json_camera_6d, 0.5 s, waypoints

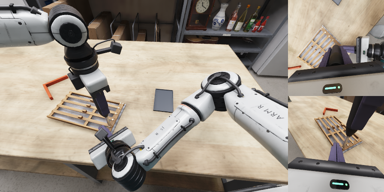R -165 134 507, -51 -14 85, 79 -45 40, 1. L -142 38 438, 0 66 75, 61 60 -52, 36. Base. Camera 503, 0 -67 -74
{"right": {"position": [-0.165, 0.134, 0.507], "rotation": [-0.331, -0.881, -0.338, 0.795, -0.453, 0.404], "gripper": 0.001}, "left": {"position": [-0.142, 0.038, 0.438], "rotation": [0.792, -0.461, 0.400, 0.610, 0.597, -0.521], "gripper": 0.036}, "base": [0.000, 0.000, 0.000]}

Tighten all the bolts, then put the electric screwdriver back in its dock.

{"right": {"position": [-0.164, 0.136, 0.508], "rotation": [-0.334, -0.883, -0.330, 0.795, -0.452, 0.405], "gripper": 0.005}, "left": {"position": [-0.144, 0.044, 0.441], "rotation": [0.792, -0.452, 0.410, 0.610, 0.588, -0.530], "gripper": 0.026}, "base": [0.000, 0.000, 0.000]}
